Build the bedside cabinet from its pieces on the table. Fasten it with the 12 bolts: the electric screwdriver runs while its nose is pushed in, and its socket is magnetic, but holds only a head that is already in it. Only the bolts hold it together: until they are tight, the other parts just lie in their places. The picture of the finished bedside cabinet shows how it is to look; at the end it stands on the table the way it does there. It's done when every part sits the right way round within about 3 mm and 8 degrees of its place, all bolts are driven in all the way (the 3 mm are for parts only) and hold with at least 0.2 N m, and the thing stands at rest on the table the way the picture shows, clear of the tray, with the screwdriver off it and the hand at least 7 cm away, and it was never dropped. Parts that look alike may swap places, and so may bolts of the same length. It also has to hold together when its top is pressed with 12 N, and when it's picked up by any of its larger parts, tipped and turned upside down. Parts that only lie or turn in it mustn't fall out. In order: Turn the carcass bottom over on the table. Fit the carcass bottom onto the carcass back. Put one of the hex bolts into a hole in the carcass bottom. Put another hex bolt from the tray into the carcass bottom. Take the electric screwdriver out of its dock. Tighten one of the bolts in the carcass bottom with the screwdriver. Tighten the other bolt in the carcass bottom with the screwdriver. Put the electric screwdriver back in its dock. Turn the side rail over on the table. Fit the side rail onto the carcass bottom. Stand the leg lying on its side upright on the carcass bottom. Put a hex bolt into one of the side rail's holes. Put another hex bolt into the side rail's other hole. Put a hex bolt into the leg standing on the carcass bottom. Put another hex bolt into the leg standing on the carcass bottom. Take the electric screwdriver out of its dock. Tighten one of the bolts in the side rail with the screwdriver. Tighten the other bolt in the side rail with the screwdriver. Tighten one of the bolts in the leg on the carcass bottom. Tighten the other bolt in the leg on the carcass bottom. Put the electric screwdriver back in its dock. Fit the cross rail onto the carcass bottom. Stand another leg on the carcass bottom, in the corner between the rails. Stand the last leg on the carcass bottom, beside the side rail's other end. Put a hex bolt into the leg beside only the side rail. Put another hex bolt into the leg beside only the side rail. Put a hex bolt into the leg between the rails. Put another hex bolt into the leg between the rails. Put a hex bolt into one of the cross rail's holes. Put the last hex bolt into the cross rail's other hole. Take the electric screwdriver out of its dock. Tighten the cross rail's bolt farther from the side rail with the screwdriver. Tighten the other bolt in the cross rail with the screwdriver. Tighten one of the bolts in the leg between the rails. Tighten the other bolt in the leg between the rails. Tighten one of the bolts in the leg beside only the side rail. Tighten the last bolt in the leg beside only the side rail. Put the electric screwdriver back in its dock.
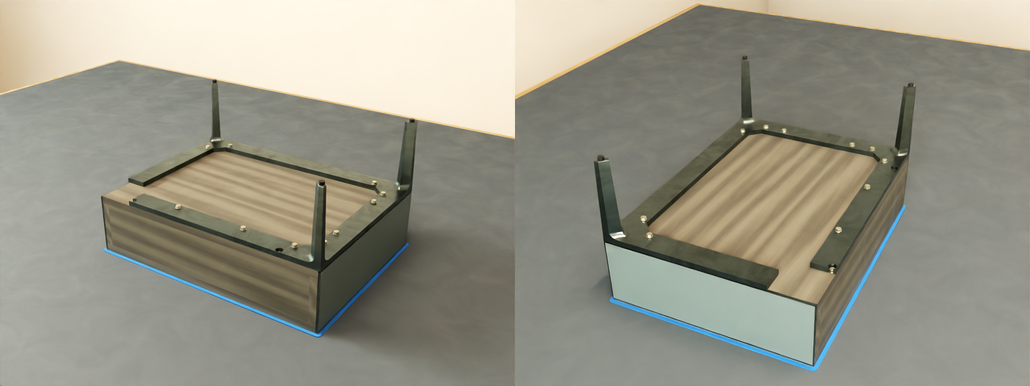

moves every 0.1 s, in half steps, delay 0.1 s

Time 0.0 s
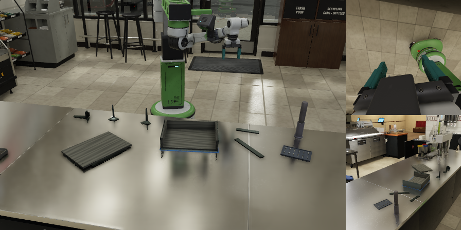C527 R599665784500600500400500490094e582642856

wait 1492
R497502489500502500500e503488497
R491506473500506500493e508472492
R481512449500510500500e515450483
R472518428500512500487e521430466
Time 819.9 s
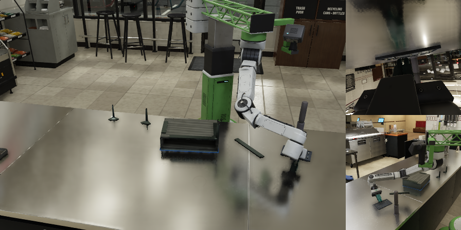C527 R662735603546554571416500555006e593686635

R430438512491520512500e393480535
R424436513488522513500
R420434512488522513500
R423432510489522511500
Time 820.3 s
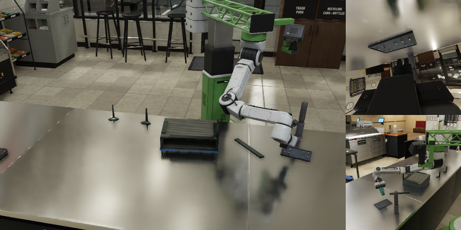C527 R649722605550563559425498566006e571681642

R427432509488520513500
R427434511488520513500e428460545
R424438513488522513500
R420438512488522513500
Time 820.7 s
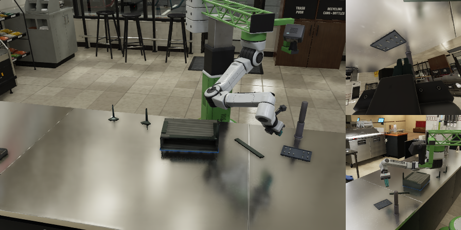C527 R632707607552573544437499578006e554675652

R418444511488522515500
R416452513490524516500
R413464516489526518500
R406476518490526520500
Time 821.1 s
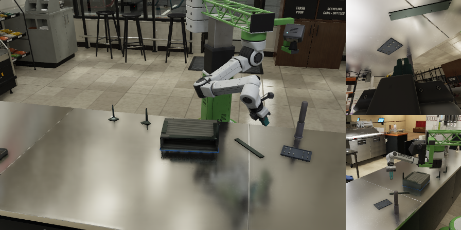C527 R614695610550582527452500588006e541668665

R400490519492526523500e456472571
R394498517492528523500
R394498517494528523500e464472571
R396498518493530525500e464446571
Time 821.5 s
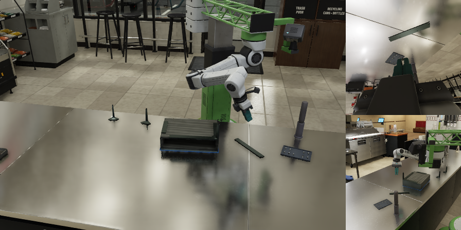C527 R592692613540591511471501596006e531662680

R395498519495530526500e469442570
R395496521495530526500
R394498523498528524500
R391498527500528525500
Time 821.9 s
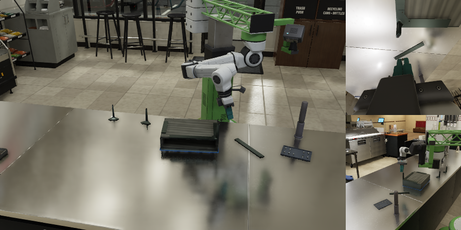C527 R569692618524597500493501600006e524653696

R392502525501530525500e491474547
R395508521503530526500
R395508521503530526500
R395510521506528524500
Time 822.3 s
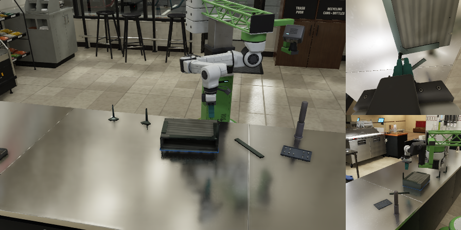C527 R546692623505600498515501599006e522648706

R397518522506528524500e499486520
R401530523508528525500
R403538522508528523500
R406546518509526521500
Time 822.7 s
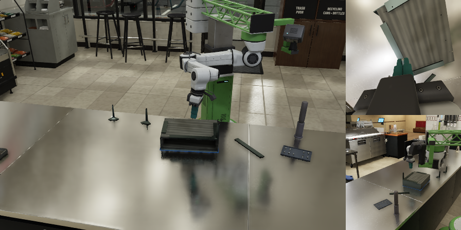C527 R523696628487599503536501593006e522646711

R406544518511526522500e501506490
R406540520511526522500
R411538524509524519500
R421540522508522517500e501510488
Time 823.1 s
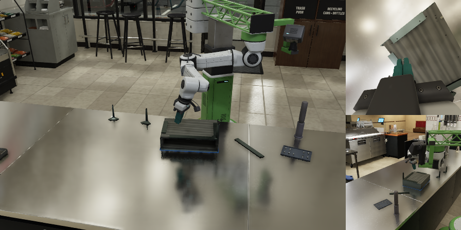C527 R502706632474595515554501584006e522648709

R448540515505514512500
R475536510502506507500
R493528504
R500520500
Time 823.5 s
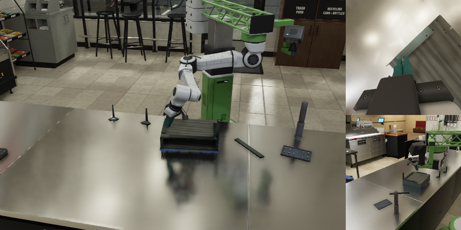C527 R490714636468592522563503578006e523651707

R501508498
R500502500
hold
hold
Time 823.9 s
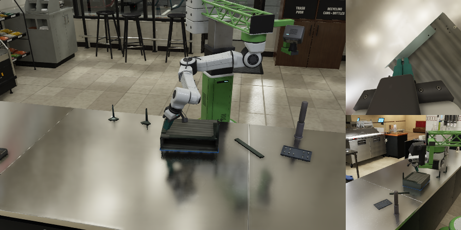C527 R490716636468592522563503578006e523652707

hold
hold
hold
hold
hold
R500500500
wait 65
R500502500
R498506499
R498508499
R498506499
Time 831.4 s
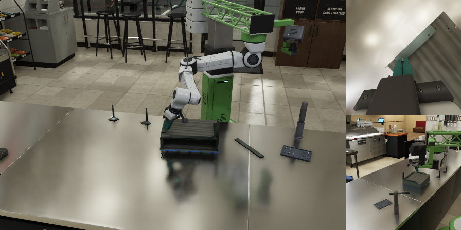C527 R490717636468592522563503578006e523653707

R500504500
R500504500
R500504500
hold
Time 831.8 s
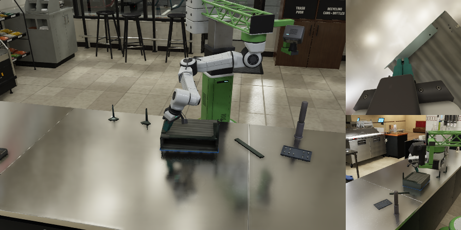C527 R489718636468592522563503578006e523654707

R500502500
hold
R500502500
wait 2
R500500500
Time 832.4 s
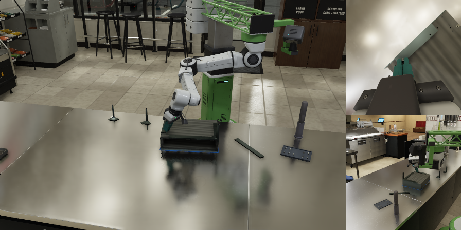C527 R490719636468592522563503578006e523654707

hold
hold
hold
R500502500
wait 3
R501500498
hold
hold
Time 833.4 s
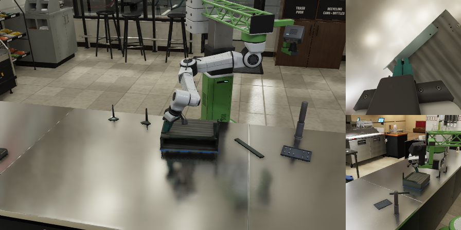C527 R490719636468592523563503578006e523654707

hold
hold
hold
hold
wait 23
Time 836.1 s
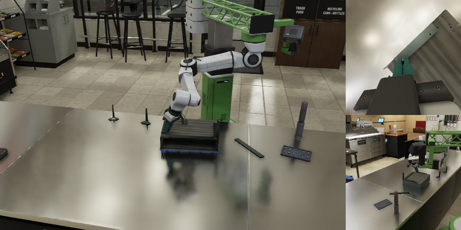C527 R490719636468592523563503578006e523654707

hold
hold
hold
hold
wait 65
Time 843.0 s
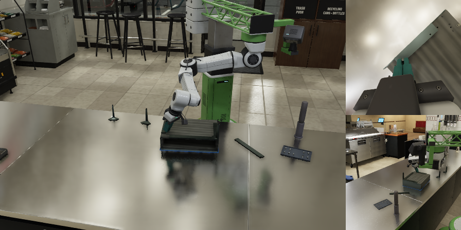C527 R490719636468592523563503578006e523654707

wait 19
R500500500500500500515
R500500500500500500505
hold
hold
hold
hold
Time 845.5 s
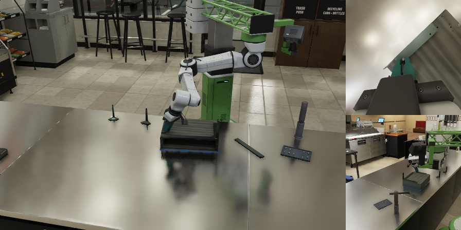C527 R490719636468592523563503578016e523654707

R500494500
R500480500
R503468495500498500500
R525470478499492498500
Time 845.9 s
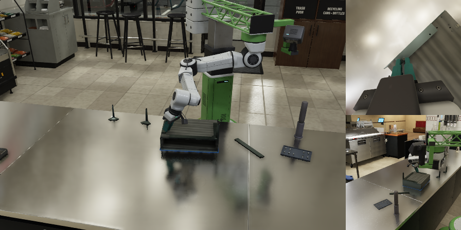C527 R490718636468592523563503578011e523653707

R548480459499484498500e499488479
R567492443499478496500
R575500435498474493500e504500462
R583508431498472493500
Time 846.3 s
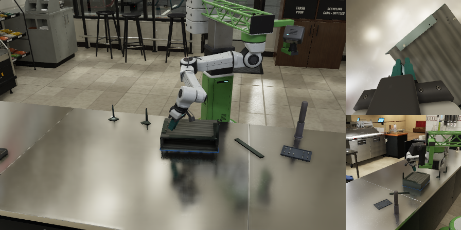C527 R499713628467593518554503584011e523651703

R587512432497472495500
R587514432498472493500e512510447
R585514432498472493500
R586512434498472493500
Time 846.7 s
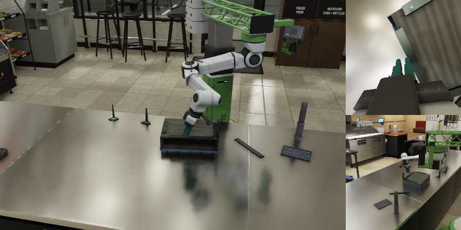C527 R517715613469595510535502593011e525653692

R587510437498472493500e517506445
R588506443498472493500
R593508448500470494500
R597510454500470494500
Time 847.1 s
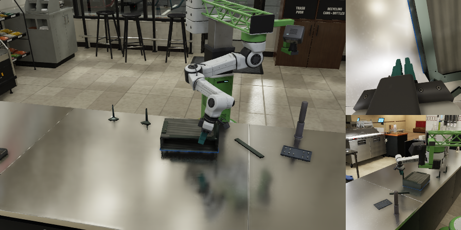C527 R536718599472596502515502599011e529655680

R602510459500470494500e524506450
R605508464500470492500
R606506468500468492500
R607508473502468492500e530506450
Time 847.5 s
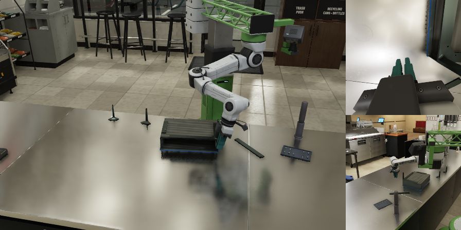C527 R558720590477597497492502600011e534657669

R608508477502470494500
R608508483502470494500
R608508490502470492500e535506454
R611508495504470493500
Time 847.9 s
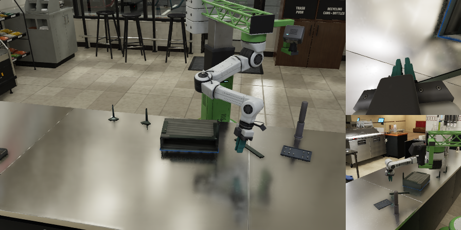C527 R582722585483598493469501595011e542659658

R612508501504468493500
R612508505504468493500e542510458
R609508509503470495500
R608508513503472495500e549506457
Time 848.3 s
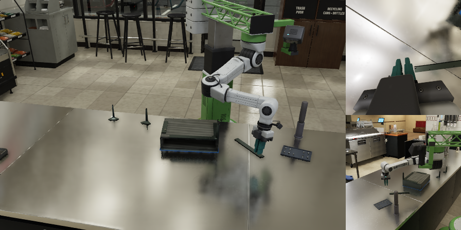C527 R606724585489599493448500585011e550661648

R607508516503472495500
R606506522503472495500
R605508526505472495500e556508461
R604508528505472495500
